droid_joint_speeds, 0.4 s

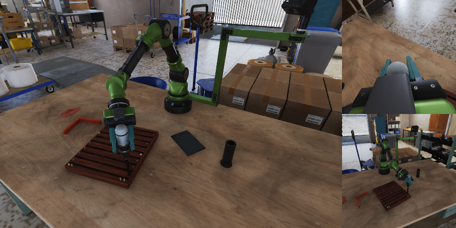R joints -1 31 0 92 61 43 -109, 585 126 194, 57 57 -59, 70 -71 0, 41. Camera 871 459 586, -72 -42 -54, -51 86 1

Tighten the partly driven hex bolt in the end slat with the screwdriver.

[0.01, 0.01, 0.01, 0.00, 0.01, 0.00, -0.02, 0.66]
